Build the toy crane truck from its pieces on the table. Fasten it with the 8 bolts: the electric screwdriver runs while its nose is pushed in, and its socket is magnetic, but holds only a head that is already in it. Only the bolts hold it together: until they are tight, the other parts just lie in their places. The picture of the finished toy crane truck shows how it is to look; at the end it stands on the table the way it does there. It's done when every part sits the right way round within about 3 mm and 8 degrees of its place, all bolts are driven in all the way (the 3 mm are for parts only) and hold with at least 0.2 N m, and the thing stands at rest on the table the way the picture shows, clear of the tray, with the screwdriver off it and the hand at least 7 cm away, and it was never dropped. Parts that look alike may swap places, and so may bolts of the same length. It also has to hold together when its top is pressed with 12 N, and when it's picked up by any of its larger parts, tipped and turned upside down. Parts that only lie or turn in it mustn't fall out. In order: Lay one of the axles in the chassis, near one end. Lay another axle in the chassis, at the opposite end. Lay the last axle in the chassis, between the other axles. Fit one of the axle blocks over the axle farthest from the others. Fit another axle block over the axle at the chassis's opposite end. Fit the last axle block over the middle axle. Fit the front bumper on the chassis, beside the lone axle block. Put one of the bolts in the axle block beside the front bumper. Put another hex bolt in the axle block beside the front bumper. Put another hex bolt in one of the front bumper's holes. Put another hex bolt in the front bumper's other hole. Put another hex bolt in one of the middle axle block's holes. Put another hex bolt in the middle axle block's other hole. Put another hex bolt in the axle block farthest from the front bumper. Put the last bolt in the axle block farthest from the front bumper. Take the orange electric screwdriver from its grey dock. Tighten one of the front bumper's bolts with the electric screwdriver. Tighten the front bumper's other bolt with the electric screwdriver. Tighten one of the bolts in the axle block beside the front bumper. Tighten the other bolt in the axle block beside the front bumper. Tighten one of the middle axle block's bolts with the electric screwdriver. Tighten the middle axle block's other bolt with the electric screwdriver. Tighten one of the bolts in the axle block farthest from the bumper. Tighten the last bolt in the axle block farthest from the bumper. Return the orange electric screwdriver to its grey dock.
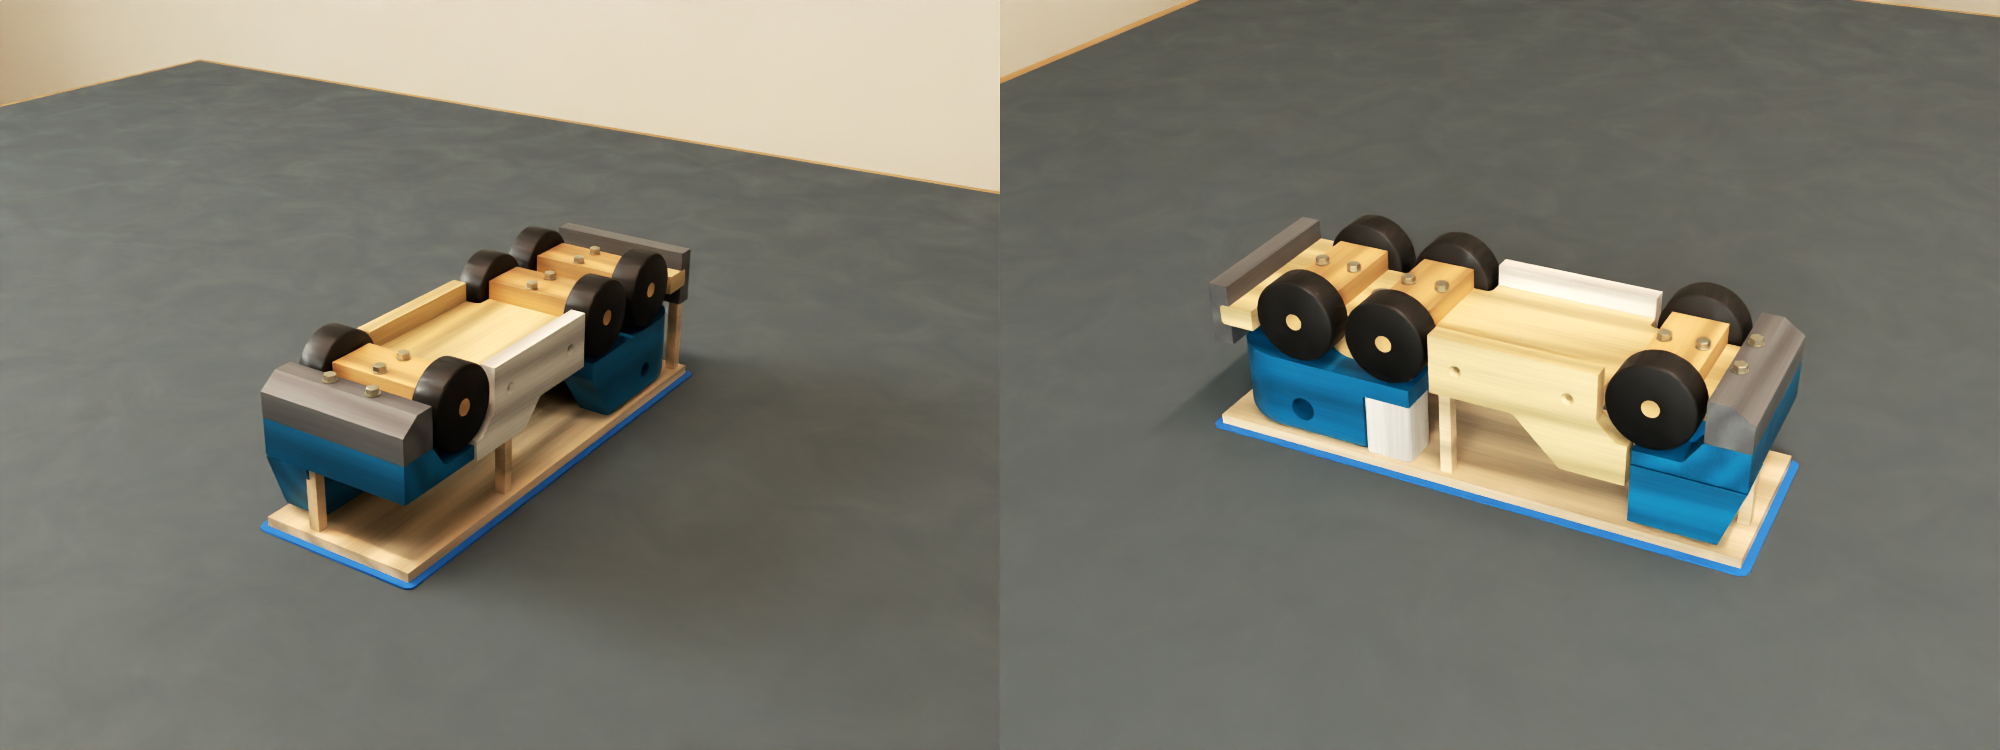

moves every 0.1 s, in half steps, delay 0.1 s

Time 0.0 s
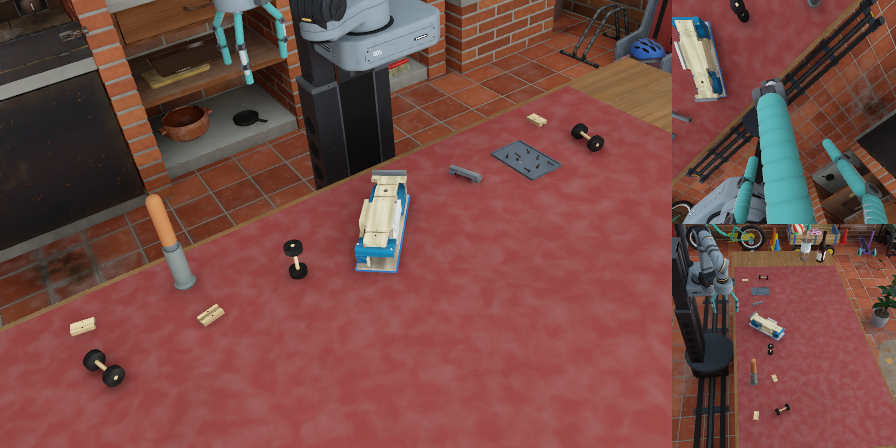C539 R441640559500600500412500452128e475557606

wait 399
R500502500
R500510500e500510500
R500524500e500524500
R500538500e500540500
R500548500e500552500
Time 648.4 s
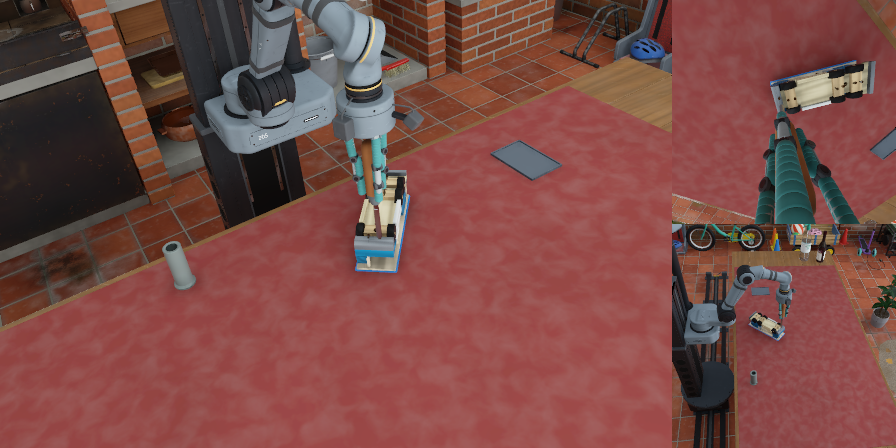C539 R497676490499600499471501596032e463590537

R468490511502500502500
R482508506
R492510502
hold
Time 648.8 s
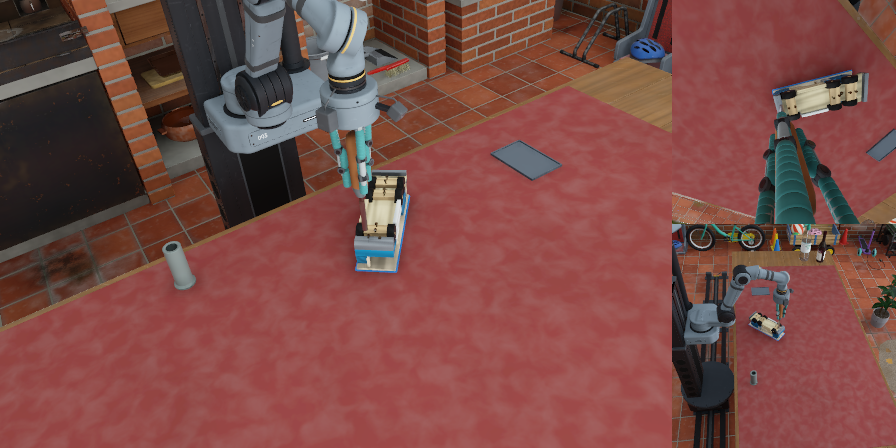C539 R491674492499600499470501596032e459588539

hold
hold
hold
hold
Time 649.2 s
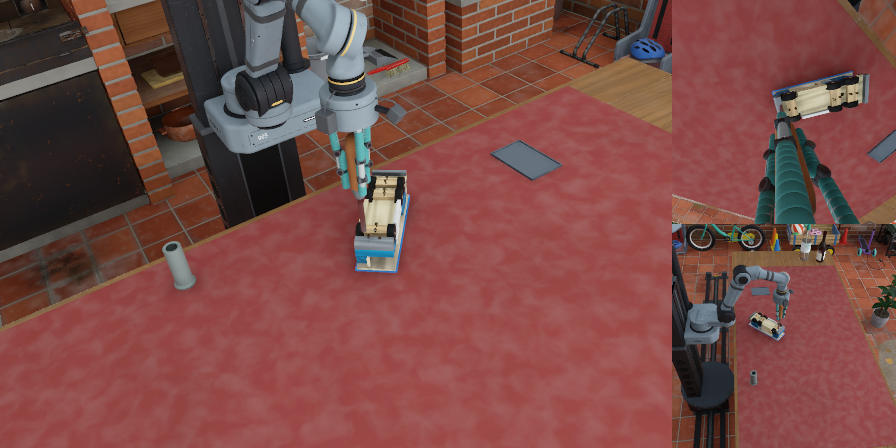C539 R491674492499600499471500596032e459588539

hold
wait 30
R506502498
R510506496
R510506496
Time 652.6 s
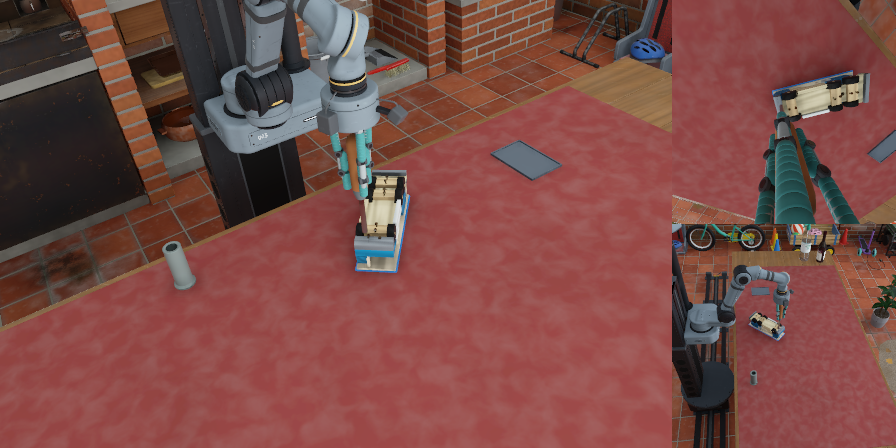C539 R491675491499600499471500596032e459588539

R506504496498500498500
R502504498
R500504502
R500504502
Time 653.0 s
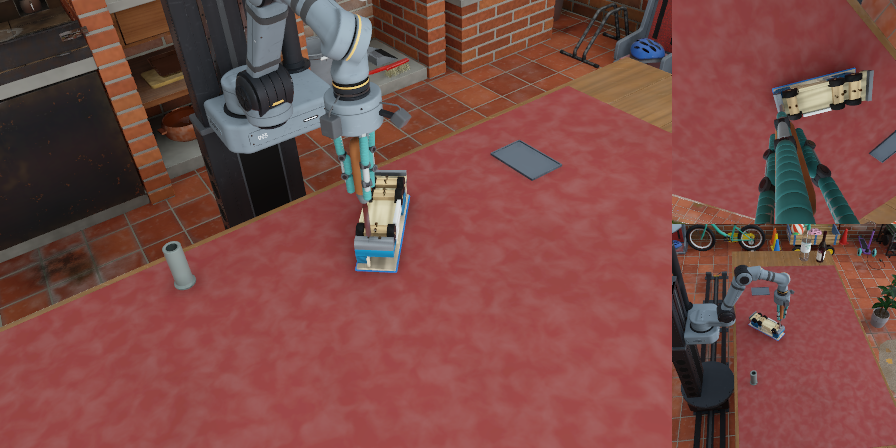C539 R493676491499600499471501596032e460588538

R498500502
hold
hold
hold
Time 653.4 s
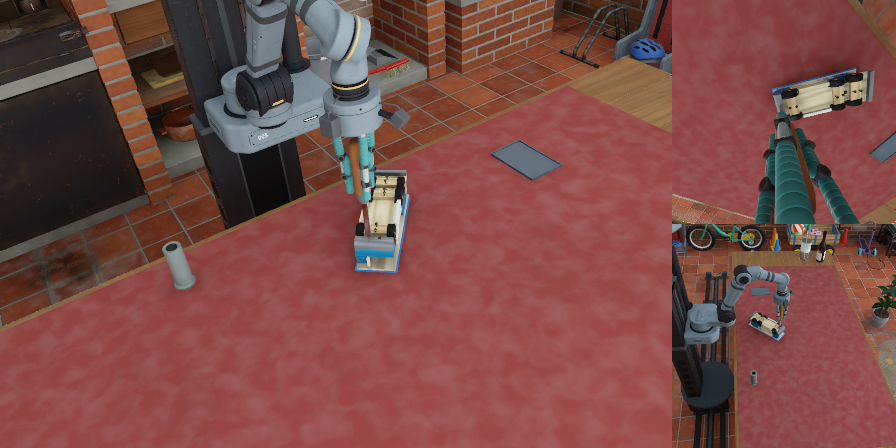C539 R492677491499600498470502596032e460588539

hold
hold
hold
hold
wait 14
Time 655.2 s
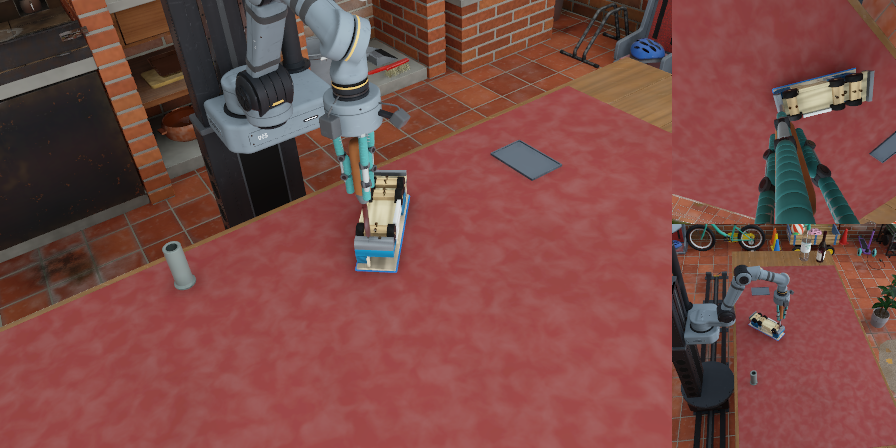C539 R492677491499600498471502596032e460588539

hold
hold
hold
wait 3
R502502500
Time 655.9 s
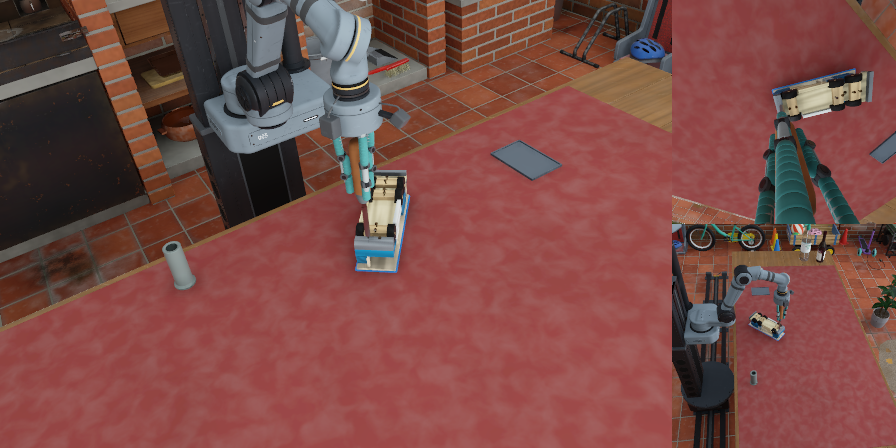C539 R492677491499600499471501596032e460588539

R500506500
R500508500
R500508500
R500508500
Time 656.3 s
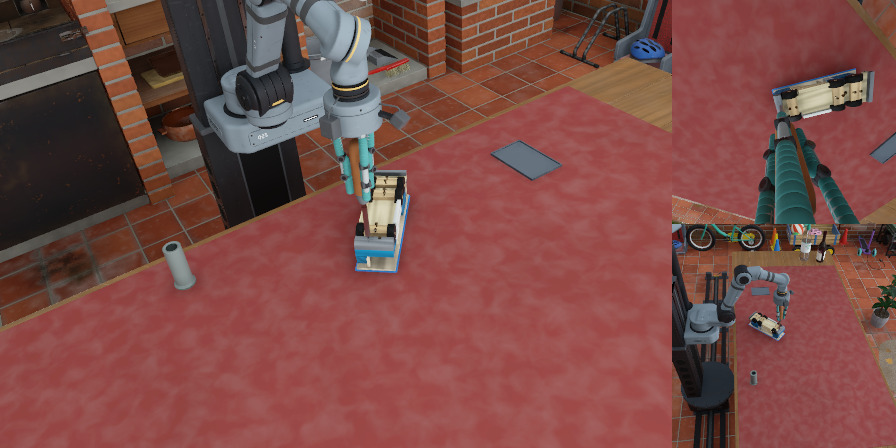C539 R492677491499600498471501596032e460588539

hold
hold
R500506502
R498508502
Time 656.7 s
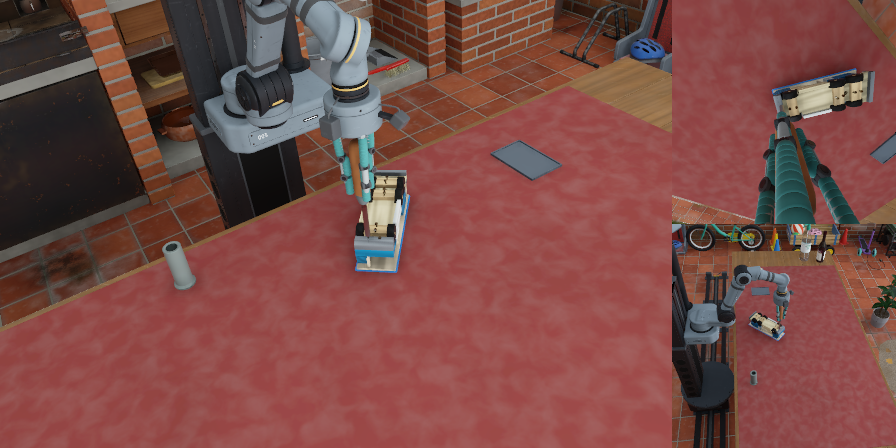C539 R492677491499600498471501596032e460588539

hold
R498506500
R500506498
hold
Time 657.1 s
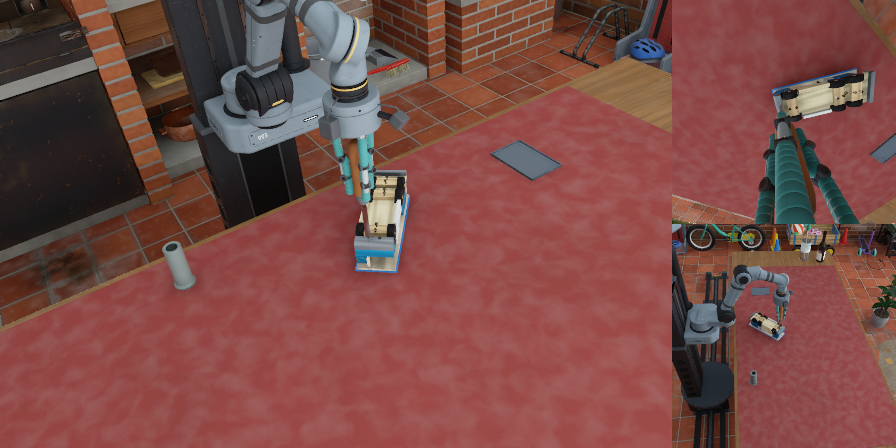C539 R492678491500600498471502596032e459588539

R502508498
R502508500
hold
R502506502
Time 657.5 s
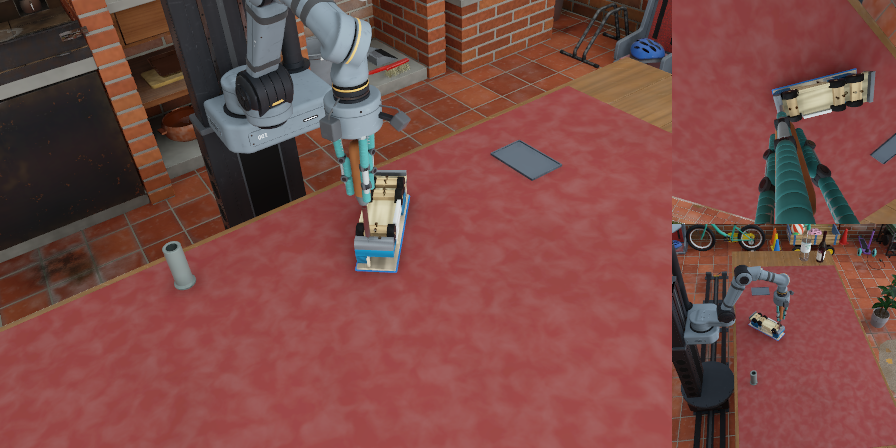C539 R492678491499600499471501596032e460588538

R500506502
R500508502
R498508502
hold
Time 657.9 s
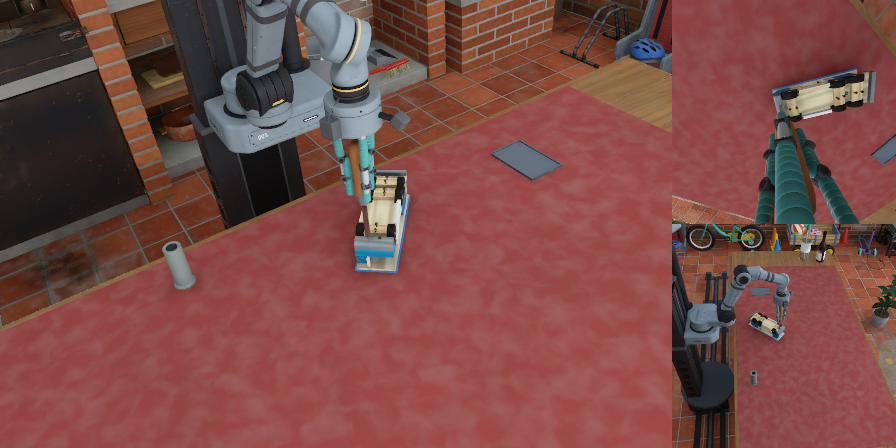C539 R492678491499600498471502596032e460588539

R500506500
hold
R500508500
R500508500
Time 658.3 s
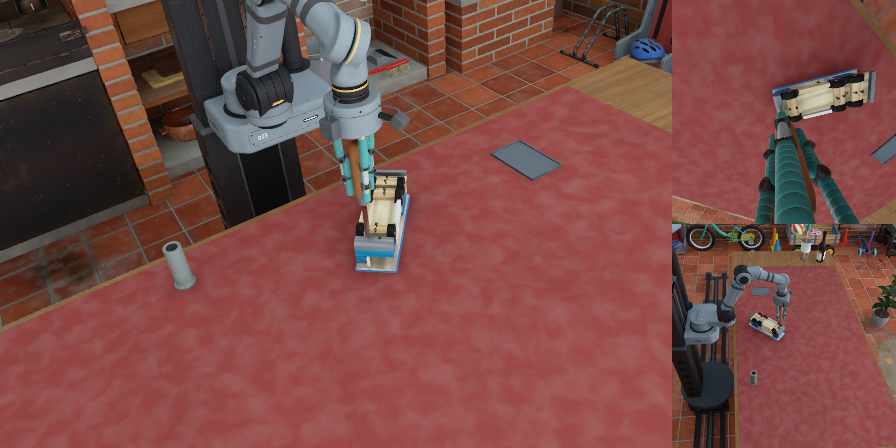C539 R492678491499600498471502596032e460588539

hold
hold
hold
hold
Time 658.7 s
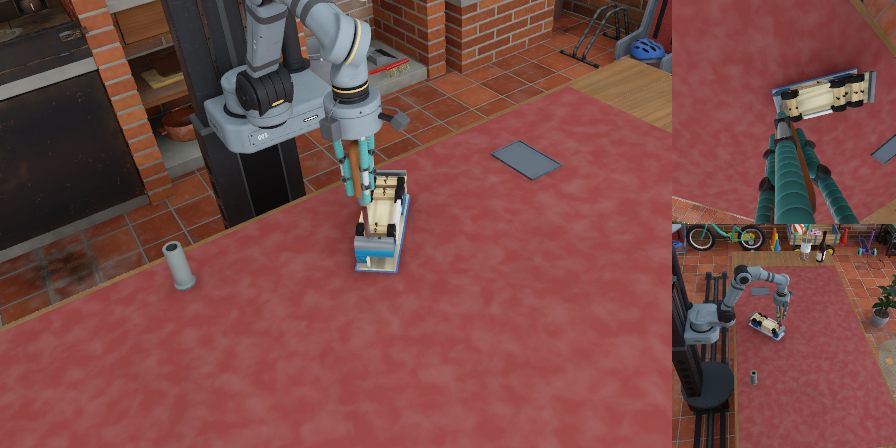C539 R492678491499600498471502596032e460588539

R500508500
hold
hold
hold
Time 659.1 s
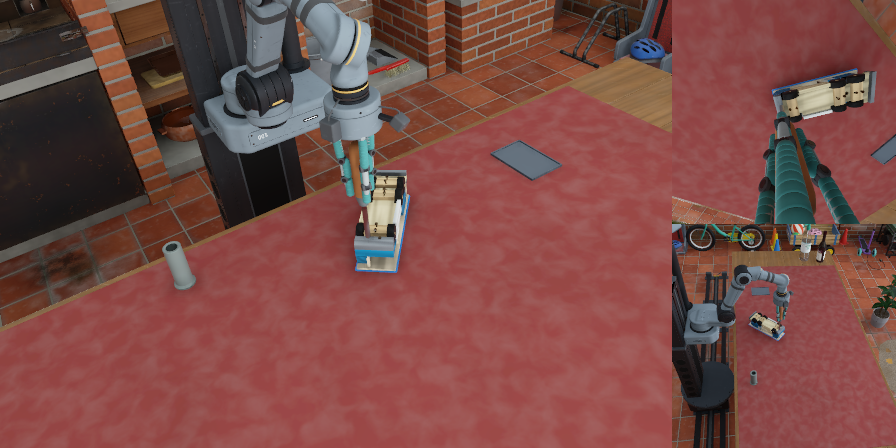C539 R492678491499600498471502596032e460588539

hold
R500508500
hold
hold
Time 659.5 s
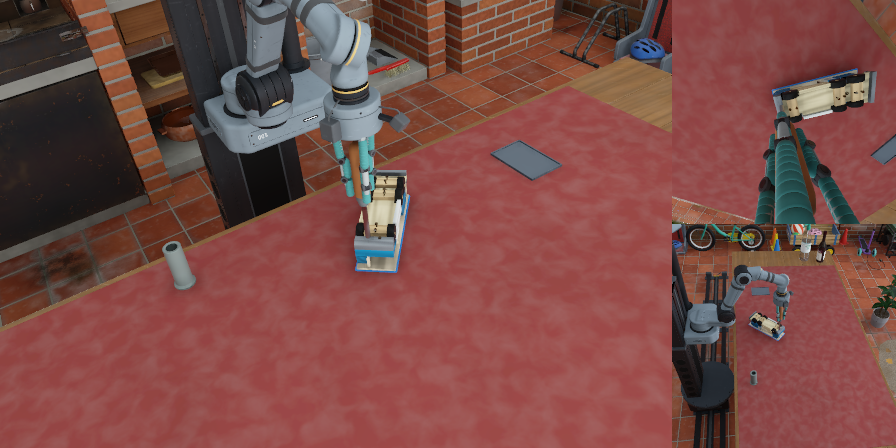C539 R492679491499600498471502596032e460588539

hold
hold
R500508500
hold
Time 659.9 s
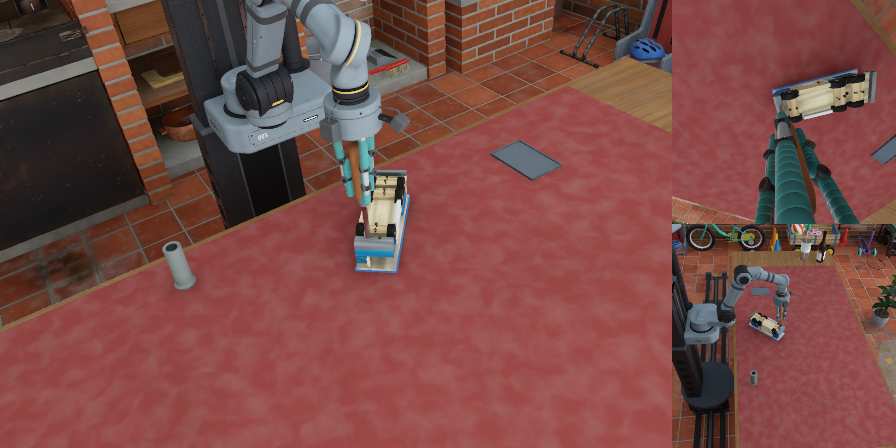C539 R492679491499600498471502596032e460588538

hold
hold
hold
R500508500
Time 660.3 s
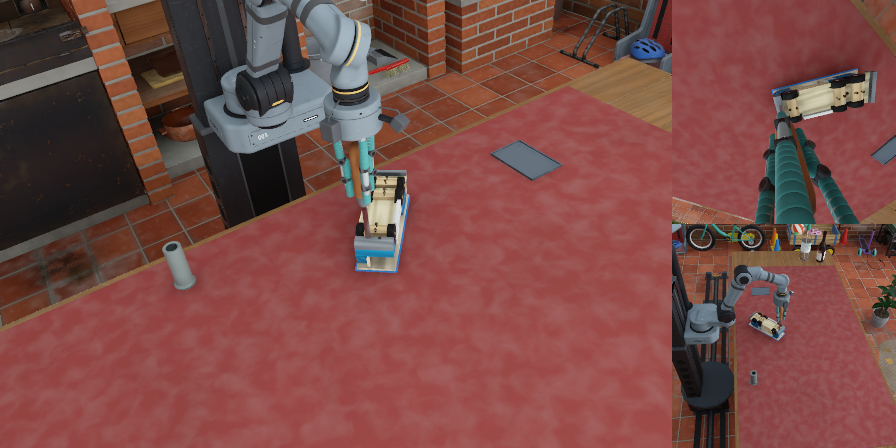C539 R492679491499600498471502596032e460588538

hold
hold
hold
hold
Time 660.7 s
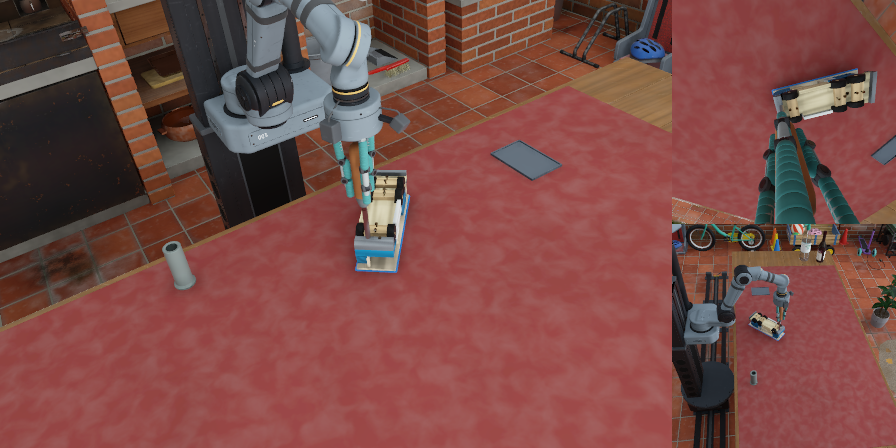C539 R492679491499600498471501596032e460588538

R500508500
hold
hold
hold
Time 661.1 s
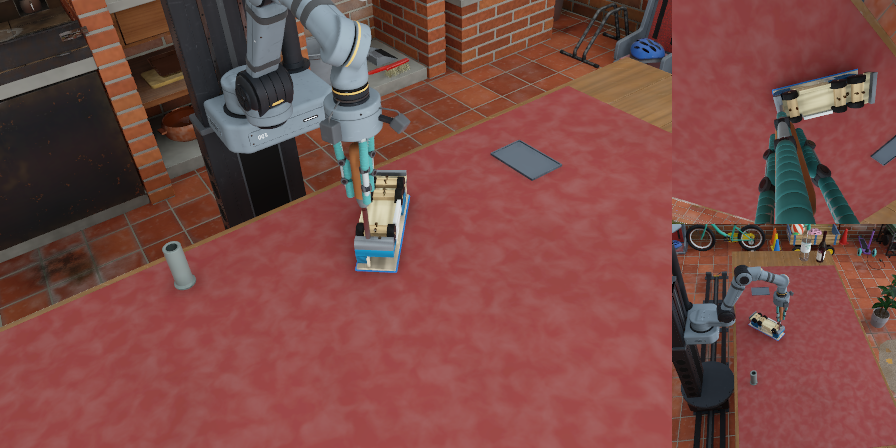C539 R492679491499600498470501595032e460588538

hold
hold
hold
hold
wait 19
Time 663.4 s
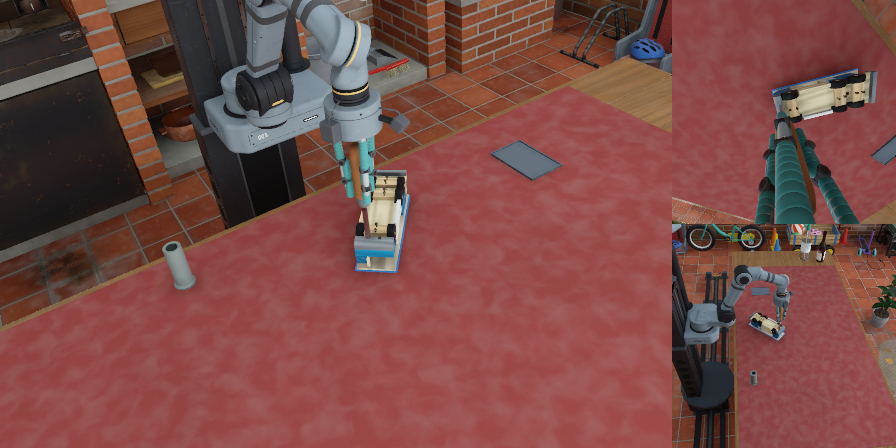C539 R492679491499600498471502596032e460588538

hold
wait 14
R500502500
R500482500
R500460504
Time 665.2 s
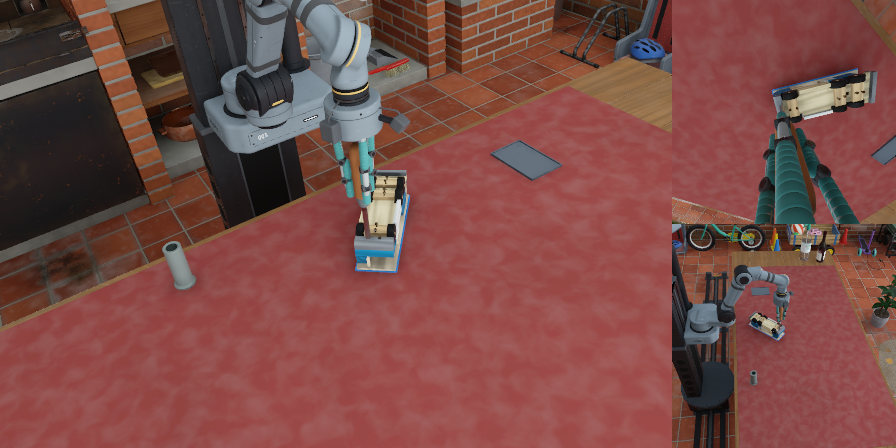C539 R492679491499600498471501596032e460588538

R508450518502500500500
R515458528
R514496522
R506526510
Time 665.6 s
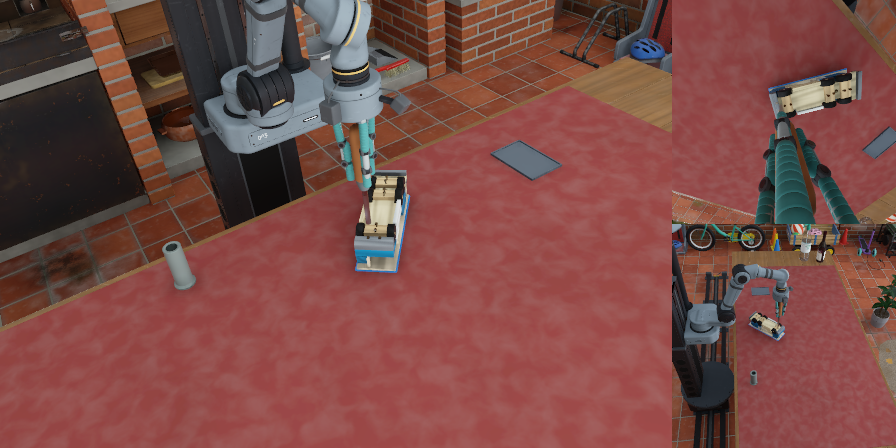C539 R494670494499600499471501596032e459587542

R500524502
hold
hold
R500498500
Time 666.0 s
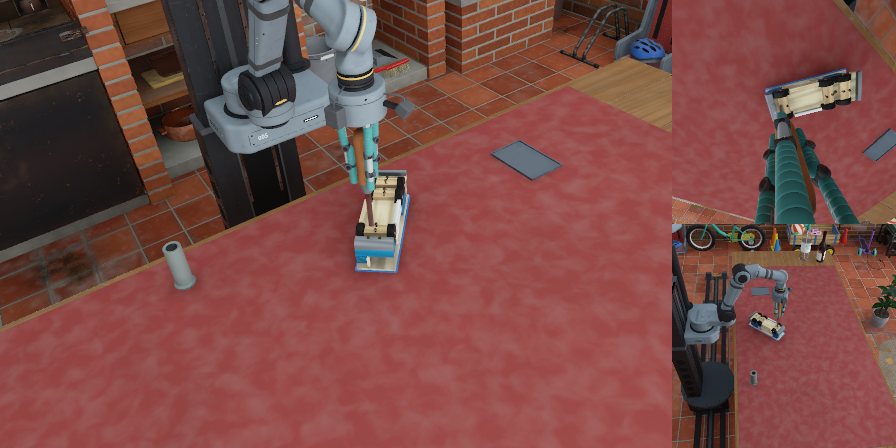C539 R495674496499600500471500596032e460587542

hold
hold
hold
hold
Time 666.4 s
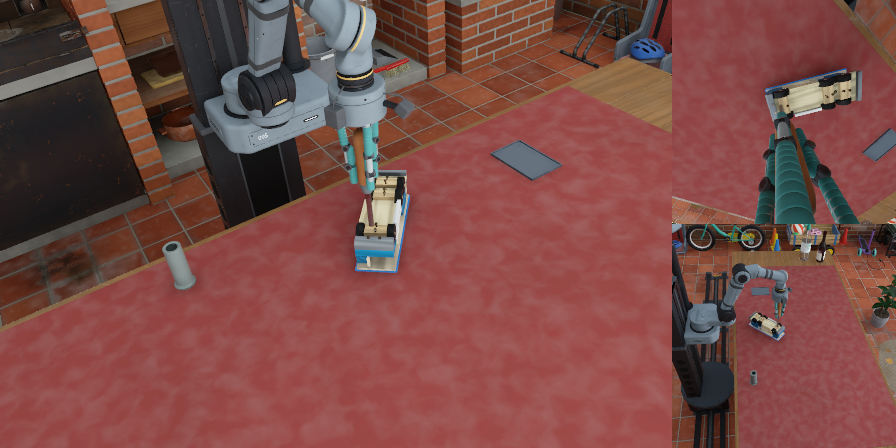C539 R495674496499600500471500596032e460587542

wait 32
R504500498
R508504498
R508506498
R506506500
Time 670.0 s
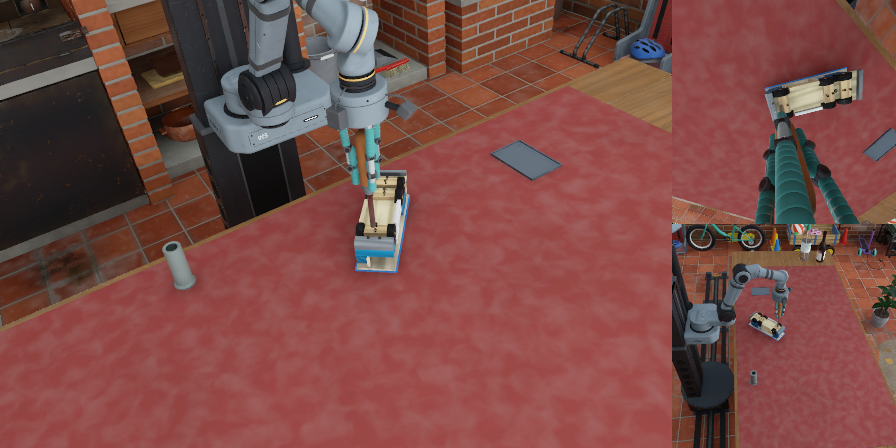C539 R496675495499600500470500596032e461588541

R504506500
R502504502
R500502502
R500502502
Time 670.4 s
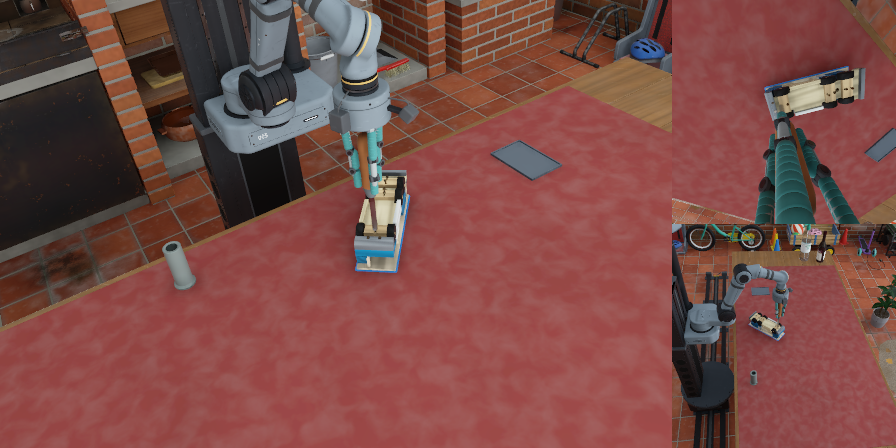C539 R496677495499600499471500596032e462588541

hold
hold
hold
hold
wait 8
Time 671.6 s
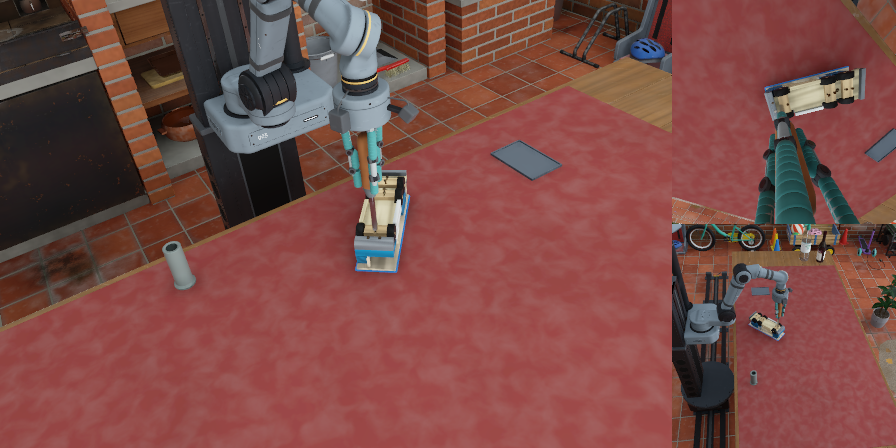C539 R496677495499600499471501596032e462588541

hold
hold
hold
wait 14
R500506500
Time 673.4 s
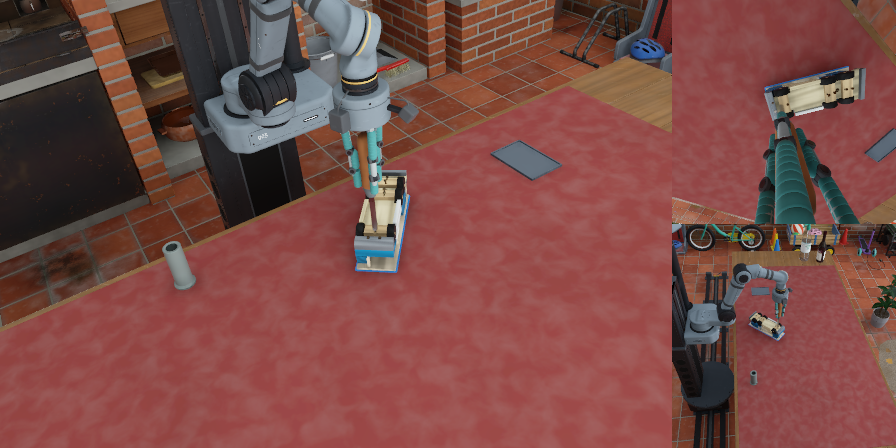C539 R496677495499600499471501596032e462588541

R500508500
hold
R500508500
hold
